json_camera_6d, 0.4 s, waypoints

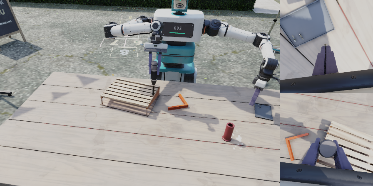R 83 -120 1316, -5 97 24, -99 -8 12, 36. L 675 60 1366, -13 84 52, -59 36 -73, 2. Base. Camera 875, 0 -83 -56
{"right": {"position": [0.083, -0.120, 1.316], "rotation": [-0.139, 0.227, -0.964, -0.989, -0.084, 0.123], "gripper": 0.036}, "left": {"position": [0.675, 0.060, 1.366], "rotation": [0.799, 0.401, -0.448, -0.587, 0.357, -0.727], "gripper": 0.002}, "base": [0.000, 0.000, 0.000]}

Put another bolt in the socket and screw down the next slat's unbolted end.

{"right": {"position": [0.083, -0.115, 1.320], "rotation": [-0.140, 0.229, -0.963, -0.989, -0.082, 0.125], "gripper": 0.020}, "left": {"position": [0.600, 0.050, 1.373], "rotation": [0.419, 0.613, -0.670, -0.837, -0.024, -0.546], "gripper": 0.000}, "base": [0.000, 0.000, 0.000]}
